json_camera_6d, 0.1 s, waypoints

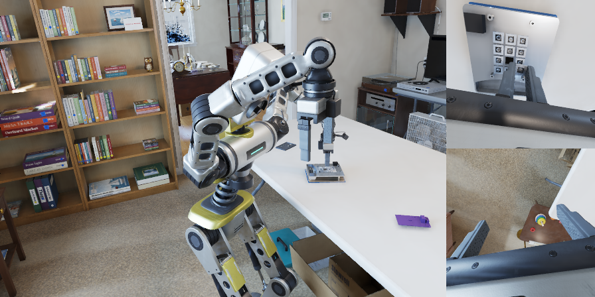R 216 -5 789, 8 92 37, 62 -34 70, 110. L 519 72 1713, 9 93 37, -21 38 -90, 17. Base. Camera 1580, -8 -93 -37
{"right": {"position": [0.216, -0.005, 0.789], "rotation": [-0.777, -0.175, 0.604, 0.624, -0.339, 0.705], "gripper": 0.110}, "left": {"position": [0.519, 0.072, 1.713], "rotation": [0.973, -0.001, -0.229, -0.211, 0.380, -0.901], "gripper": 0.017}, "base": [0.000, 0.000, 0.000]}

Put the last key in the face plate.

{"right": {"position": [0.217, -0.005, 0.789], "rotation": [-0.784, -0.165, 0.598, 0.614, -0.341, 0.712], "gripper": 0.110}, "left": {"position": [0.519, 0.073, 1.734], "rotation": [0.990, -0.033, -0.140, -0.117, 0.380, -0.918], "gripper": 0.013}, "base": [0.000, 0.000, 0.000]}
